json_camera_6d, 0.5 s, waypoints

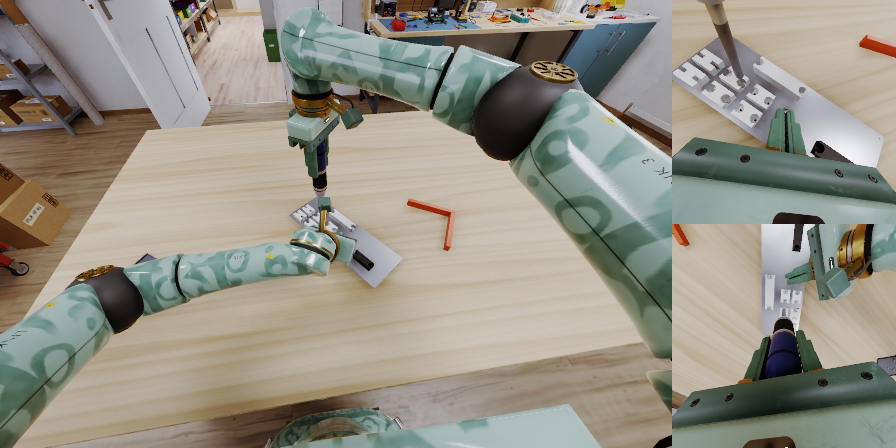R -38 -123 511, 0 62 78, -45 70 -56, 33. L 9 35 609, 26 -7 96, 93 28 -23, 2. Base. Camera 519, 0 -63 -78
{"right": {"position": [-0.038, -0.123, 0.511], "rotation": [0.893, 0.349, -0.283, -0.449, 0.699, -0.557], "gripper": 0.033}, "left": {"position": [0.009, 0.035, 0.609], "rotation": [0.255, -0.957, -0.141, 0.932, 0.282, -0.227], "gripper": 0.002}, "base": [0.000, 0.000, 0.000]}

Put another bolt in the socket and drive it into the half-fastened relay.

{"right": {"position": [-0.041, -0.141, 0.473], "rotation": [0.893, 0.349, -0.282, -0.449, 0.699, -0.557], "gripper": 0.023}, "left": {"position": [-0.016, 0.027, 0.577], "rotation": [0.195, -0.918, -0.346, 0.931, 0.284, -0.229], "gripper": 0.000}, "base": [0.000, 0.001, 0.000]}
